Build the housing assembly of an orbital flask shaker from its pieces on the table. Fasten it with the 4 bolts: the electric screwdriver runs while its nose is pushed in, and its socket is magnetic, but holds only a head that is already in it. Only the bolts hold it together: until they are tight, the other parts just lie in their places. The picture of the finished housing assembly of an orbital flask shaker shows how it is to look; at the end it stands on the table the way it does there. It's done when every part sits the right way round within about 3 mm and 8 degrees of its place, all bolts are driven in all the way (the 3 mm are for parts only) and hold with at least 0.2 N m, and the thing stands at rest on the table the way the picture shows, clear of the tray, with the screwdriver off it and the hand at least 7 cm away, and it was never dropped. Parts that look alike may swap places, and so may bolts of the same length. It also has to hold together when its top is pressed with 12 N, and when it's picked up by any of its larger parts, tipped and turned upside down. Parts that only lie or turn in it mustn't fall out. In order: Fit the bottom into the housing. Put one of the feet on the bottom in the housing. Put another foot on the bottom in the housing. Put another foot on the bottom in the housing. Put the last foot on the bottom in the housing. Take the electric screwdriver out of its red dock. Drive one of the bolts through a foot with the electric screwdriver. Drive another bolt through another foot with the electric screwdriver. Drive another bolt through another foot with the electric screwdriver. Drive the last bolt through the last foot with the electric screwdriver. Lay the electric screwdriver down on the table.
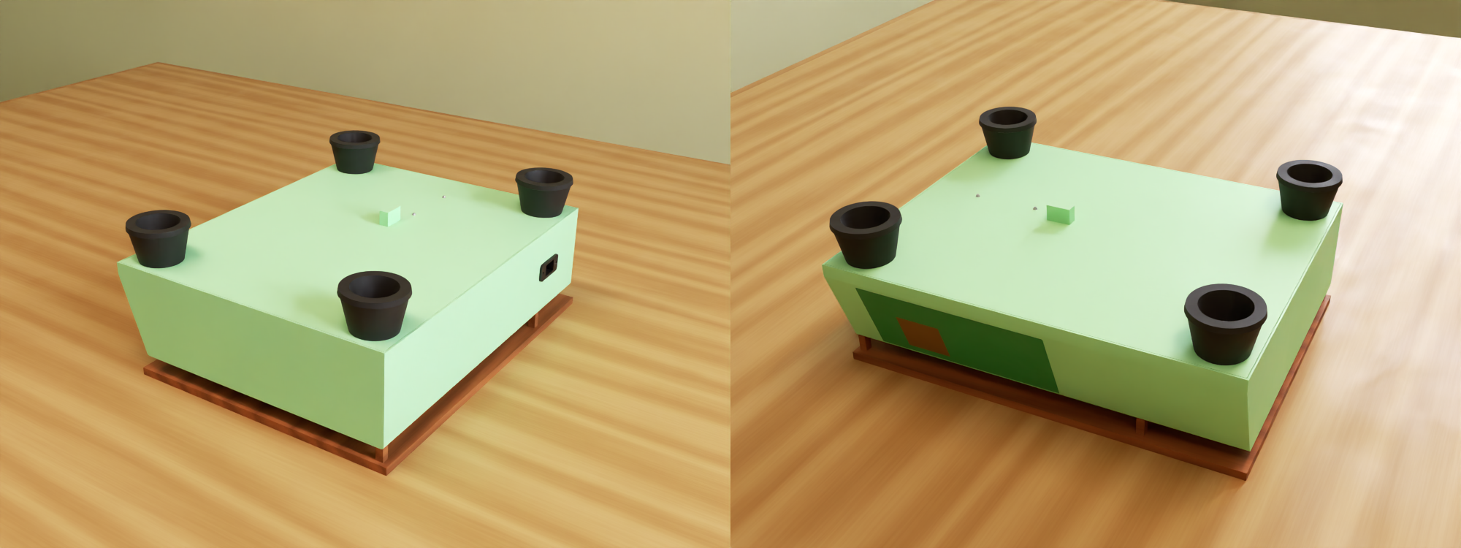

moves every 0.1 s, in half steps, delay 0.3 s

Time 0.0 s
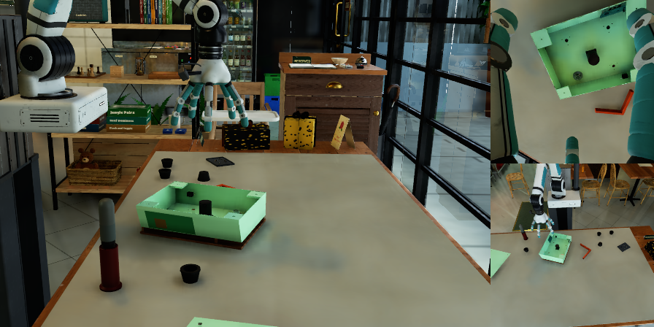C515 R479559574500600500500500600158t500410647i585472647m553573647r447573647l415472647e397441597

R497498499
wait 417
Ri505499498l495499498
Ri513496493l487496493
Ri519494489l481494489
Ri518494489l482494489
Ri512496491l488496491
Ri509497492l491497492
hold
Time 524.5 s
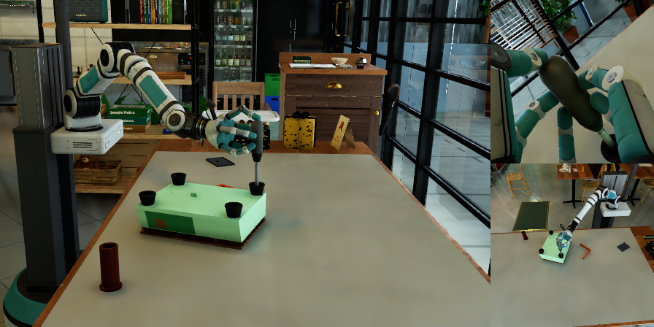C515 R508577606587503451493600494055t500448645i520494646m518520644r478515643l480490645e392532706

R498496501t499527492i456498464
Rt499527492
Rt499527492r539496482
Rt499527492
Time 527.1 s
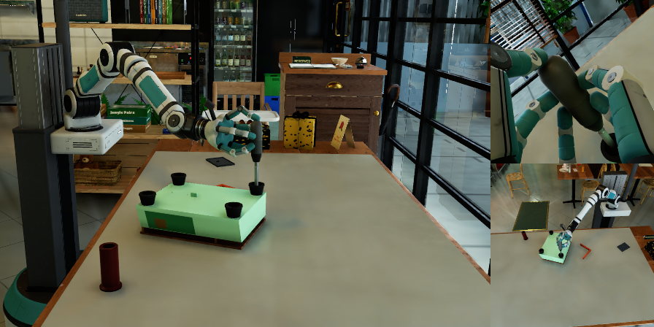C515 R507577607587503451493600493055t500448645i520494646m518520644r478515643l480491645e392531707

R503498498t499527492
R497498499t499527493
R492498503
R487498506t499527492
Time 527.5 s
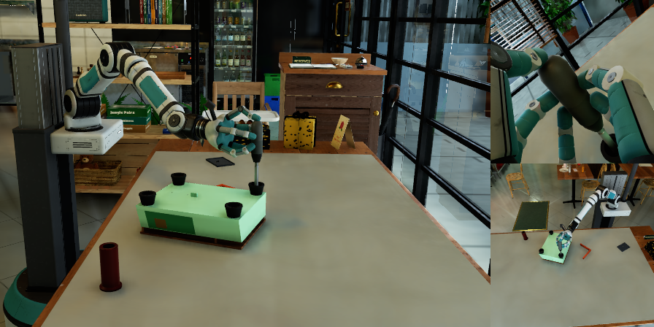C515 R508577606587503451493600493055t500448645i520494646m518520644r478515643l480490645e392532706

R487498506t499527492
Rt499527492
Rt499527493r539495481
Rt499527493
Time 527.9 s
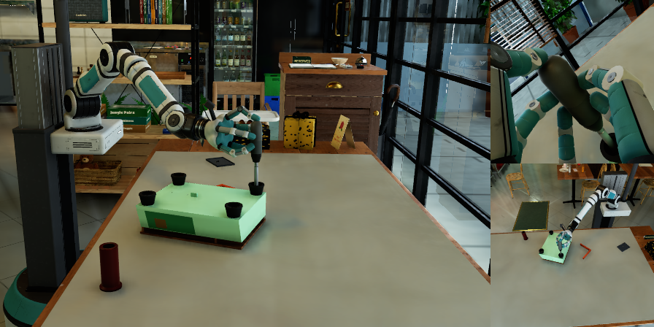C515 R507577606587503451493600494055t500448645i520494646m518520644r478515643l480490645e392531706

Rt499527493
Rt499527492
Rt499527492
Rt499527493
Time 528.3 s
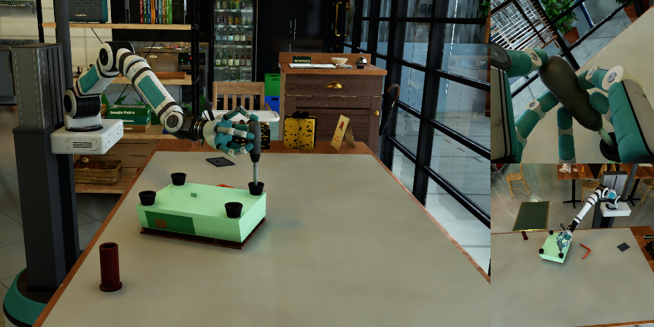C515 R506577606587502451494600493055t500448645i520494646m518520644r478515643l480490645e392531706

Rt499527493
Rt499527493l544504461
Rt499527492
Rt499527492
Rt499527493
Rt499527493
Rt499527493
Rt499527493
Rt499527493
R503498501t499527493
R507498500t499527493
R510498501t499527492
R510498501t499527492
R508498502t499527492
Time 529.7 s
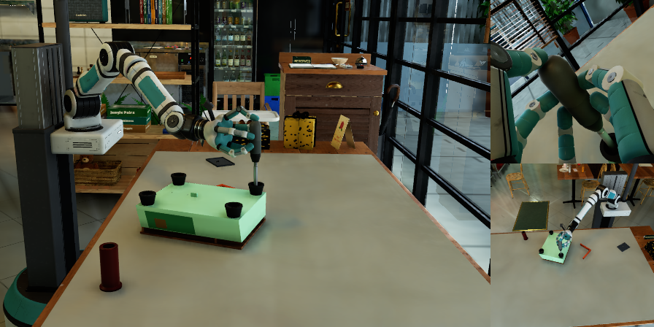C515 R507577606587503451493600493055t500448645i520494646m518520644r478515643l480491645e392532706

R504498502t499527492
Rt499527492
Rt499527492
Rt499527492
